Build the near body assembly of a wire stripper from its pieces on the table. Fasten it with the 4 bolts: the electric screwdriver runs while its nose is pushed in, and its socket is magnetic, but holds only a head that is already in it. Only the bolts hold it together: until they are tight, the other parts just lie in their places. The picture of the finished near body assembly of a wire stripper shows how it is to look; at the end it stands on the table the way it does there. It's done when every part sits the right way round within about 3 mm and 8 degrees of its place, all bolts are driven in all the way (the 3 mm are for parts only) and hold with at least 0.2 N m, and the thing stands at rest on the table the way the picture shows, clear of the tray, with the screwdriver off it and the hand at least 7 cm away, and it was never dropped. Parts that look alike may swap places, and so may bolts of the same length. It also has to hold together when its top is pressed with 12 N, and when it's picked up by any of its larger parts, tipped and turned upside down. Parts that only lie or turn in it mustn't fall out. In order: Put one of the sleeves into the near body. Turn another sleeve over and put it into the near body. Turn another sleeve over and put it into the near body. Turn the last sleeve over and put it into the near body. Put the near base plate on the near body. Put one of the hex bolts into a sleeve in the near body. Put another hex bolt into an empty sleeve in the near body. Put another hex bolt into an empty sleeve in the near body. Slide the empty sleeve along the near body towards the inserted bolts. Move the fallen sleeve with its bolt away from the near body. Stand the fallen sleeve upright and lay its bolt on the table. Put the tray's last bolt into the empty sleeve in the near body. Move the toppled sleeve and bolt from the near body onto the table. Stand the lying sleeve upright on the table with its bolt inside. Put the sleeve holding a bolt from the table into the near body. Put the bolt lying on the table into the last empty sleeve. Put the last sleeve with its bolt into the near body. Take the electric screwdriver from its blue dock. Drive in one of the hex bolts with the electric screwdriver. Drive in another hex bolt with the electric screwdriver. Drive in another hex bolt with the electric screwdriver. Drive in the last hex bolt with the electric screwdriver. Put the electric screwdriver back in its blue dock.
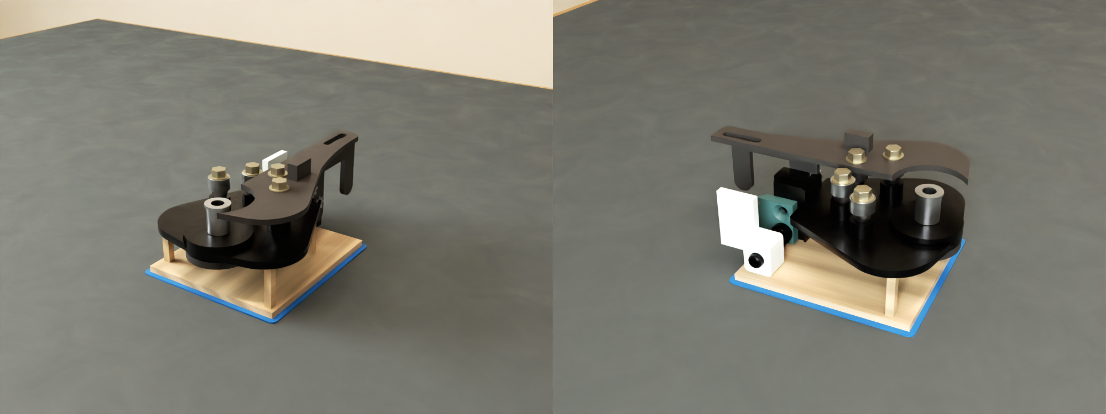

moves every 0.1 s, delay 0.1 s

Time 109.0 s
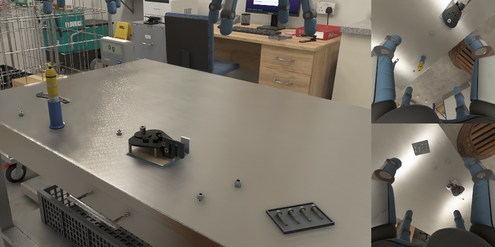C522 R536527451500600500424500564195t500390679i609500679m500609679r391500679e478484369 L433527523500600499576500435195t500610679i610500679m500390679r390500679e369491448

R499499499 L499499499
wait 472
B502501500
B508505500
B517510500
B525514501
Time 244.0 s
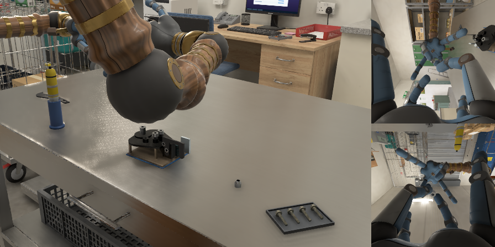C522 R462548529423500564455430445011t500485679i627500673m500515679r385500677e486541384 L448548540577500436455571446029t500524663i643500660m500476663r360500663e324537509

hold
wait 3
R500500497500499498500
R502506492499496493500
R504511488497493487500e526485501
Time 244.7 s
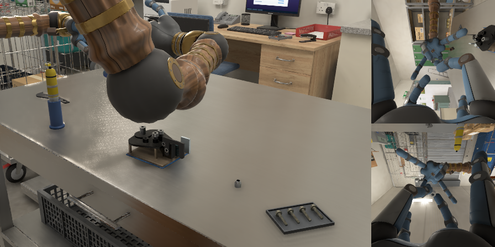C522 R462549528422502563454431445011t500485679i627500673m500515679r385500677e488540384 L448548541577500436455571446029t500524663i643500660m500476663r360500663e324537509

R504512486497491484500
R503512486497491484500
R503512486497491484500
R503512486497491484500e528481504
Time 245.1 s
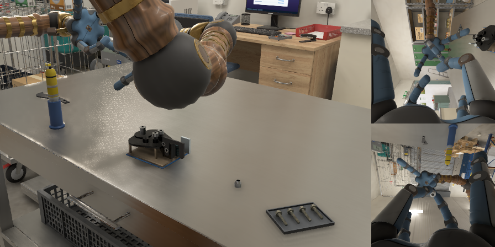C522 R464556522418523552446440441011t500485679i627500673m500515679r385500677e499534384 L448549541577500436455571446029t500524663i643500660m500476663r360500663e324537509

R504513488497491484500
R504513488497491484500
R504512487497491484500
R504512487497491484500
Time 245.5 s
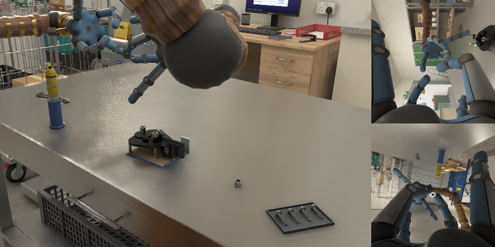C522 R465562517420544540441451436011t500485679i627500673m500515679r385500677e509526385 L448548541577500436455571446029t500524663i643500660m500476663r360500663e324537509

R504512486497491484500e521480507
R503512486497491484500
R503512486498491484500
R503513486497491484500
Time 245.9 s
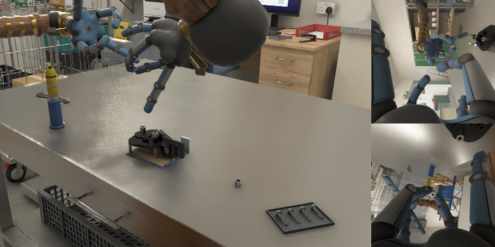C522 R468569511428564528440463429011t500485679i627500673m500515679r385500677e517519387 L448548540577500436455571446029t500524663i643500660m500476663r360500663e324537509

R503512486497491484500
R502512487497491484500
R503513487497492484500t500507497e514482511
R502513487497492484500m499491496
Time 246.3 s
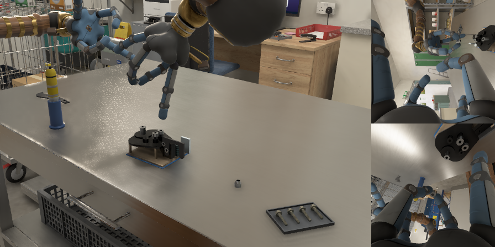C522 R470575505443581516442475422011t500485679i627500673m500515679r385500677e523511390 L448548540577500436455571446029t500524663i643500660m500476663r360500663e324537509

R501513486497491484500
R501514486497491484500
R502514487497491484500m500490495
R502514488497491484500
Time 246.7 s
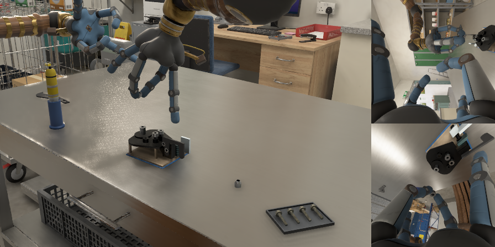C522 R471582499463593507448485416011t500485679i627500673m499516679r385500677e526505395 L448548540577500436455571446029t500524663i643500660m500476663r360500663e324537508

R502514487497491484500
R501514486498491484500
R501514486498492484500
R501514488498492485500
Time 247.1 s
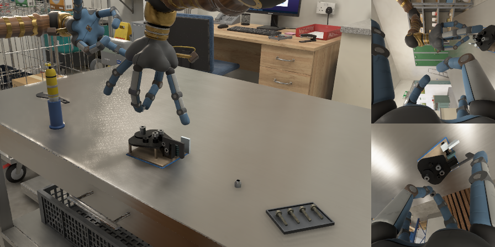C522 R473589493485599500458494410011t500485679i627500673m499516679r385500677e528501401 L448548541577500436455571446029t500524663i643500660m500476663r360500663e324537509

R500517493500494490500
R499521497501496494500
R499522498
R499519499m501490494
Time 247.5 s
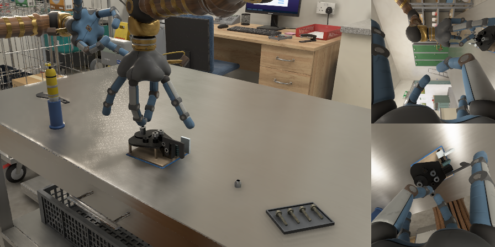C522 R474597491499600499464499407011t500485679i627500673m499516679r385500677e526502405 L448548541577500436455571446029t500524663i643500660m500476663r360500663e324537509

R499510499
R500502499
Rm500491495
hold
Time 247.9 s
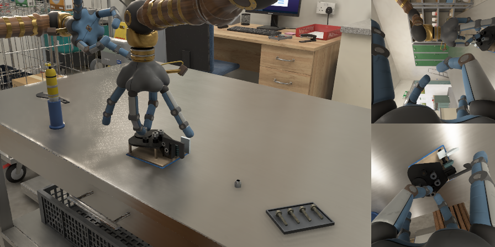C522 R474601491499600499464499407011t500485679i627500673m500516679r385500677e525503405 L448548541577500436455571446029t500524663i643500660m500476663r360500663e324537509

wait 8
Rt500507496
hold
hold
R500501499
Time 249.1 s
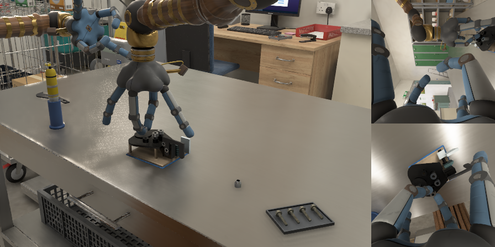C522 R474601491499600499464499407011t500485679i627500673m500516679r385500677e525503405 L448548541577500436455571446029t500524663i643500660m500476663r360500663e324537509

R501504499
R502506499
R502506499
R501505499
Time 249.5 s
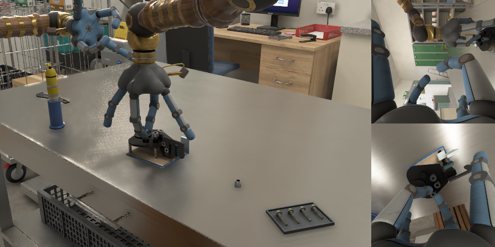C522 R475604491499600499464499407011t500485679i627500673m500516679r385500677e525504405 L448548541577500436455571446029t500524663i643500660m500476663r360500663e324537509

hold
hold
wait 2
Rm499491496
R500499498
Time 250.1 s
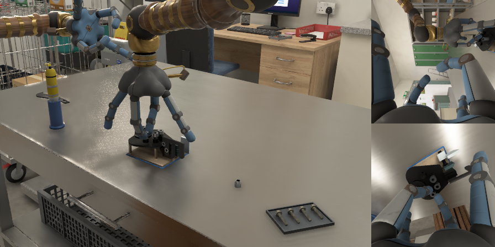C522 R475605491499600499464499407011t500485679i627500673m500516679r385500677e525504404 L448548541577500436455571446029t500524663i643500660m500476663r360500663e324537509

R499500498
R499500498t500506497m500490495
hold
R500499499
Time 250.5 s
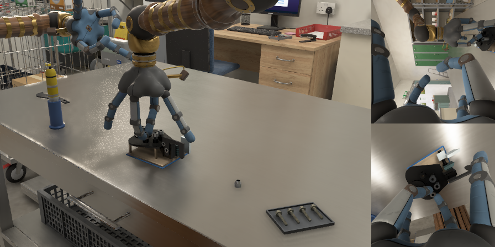C522 R475605491499600499464499407011t500485679i627500673m499516679r385500677e525505404 L448548541577500436455571446029t500524663i643500660m500476663r360500663e324537509

hold
hold
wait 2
R500500499m501490495
hold
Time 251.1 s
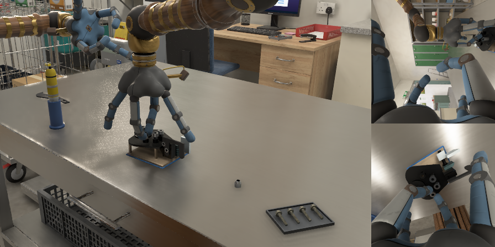C522 R475605491499600499464499407011t500485679i627500673m500516679r385500677e525505404 L448548541577500436455571446029t500524663i643500660m500476663r360500663e324537509

hold
hold
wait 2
R500498500
hold
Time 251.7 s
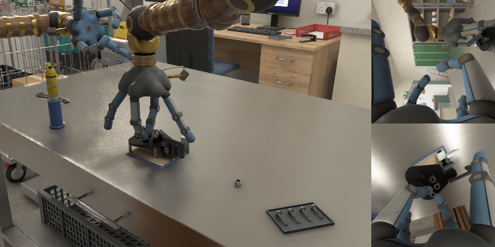C522 R475605491499600499464499407011t500485679i627500673m500516679r385500677e525504404 L448548541577500436455571446029t500524663i643500660m500476663r360500663e324537509

Rm499490495
hold
hold
Rm500490495
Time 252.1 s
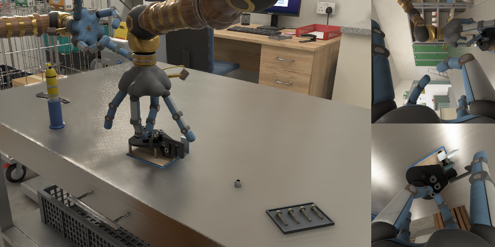C522 R475605491499600499464499407011t500485679i627500673m500516679r385500677e525504405 L448548541577500436455571446029t500524663i643500660m500476663r360500663e324537509

Rt500504498i501500499m500493497
Rt500501499m500498499
Rt500499500i501500500m500501500
Rt500499500m500501500
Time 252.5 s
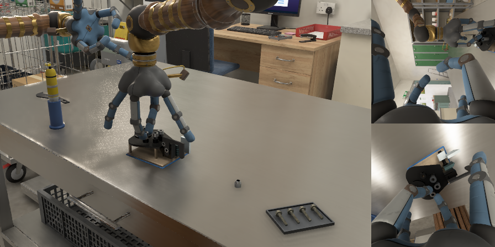C522 R475605491499600499464499407013t500484679i624500674m499516680r385500677e525504405 L448548541577500436455571446029t500524663i643500660m500476663r360500663e324537509

Rt500498500i503500498m500502500
Rt500498500m500503500
Rt500495499i506500496m500504499r491500496
Ri512500491r481500489
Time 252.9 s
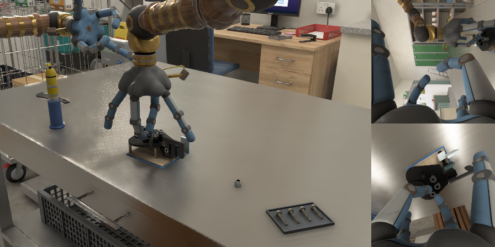C522 R475605491499600499464499407017t500482679i627500672m499519680r385500677e525504405 L448548541577500436455571446029t500524663i643500660m500476663r360500663e324537509

Ri515500489r480500488
Rt500499500i512500491r481500487
Ri508500493r486500490
Ri505500496
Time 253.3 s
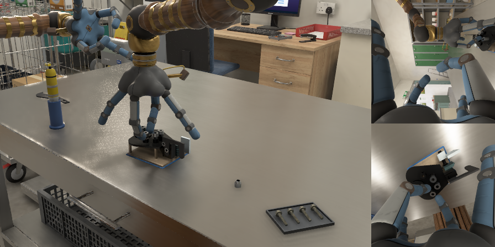C522 R475605491499600499464499407024t500478678i642500661m499522679r362500664e525504405 L448548541577500436455571446029t500524663i643500660m500476663r360500663e324537509

Ri503500497r495500496
Ri505500496
hold
R499496499r499500499
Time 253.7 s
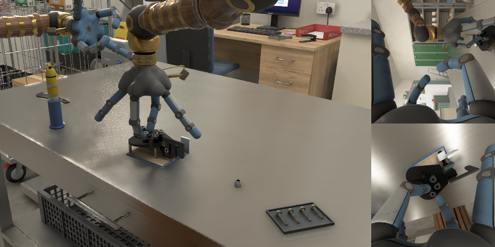C522 R475605491499600499464499407024t500478678i644500659m499522679r355500658e525504405 L448548541577500436455571446029t500524663i643500660m500476663r360500663e324537509

R499492499i501500499
R500488499
R501485499
R501484499
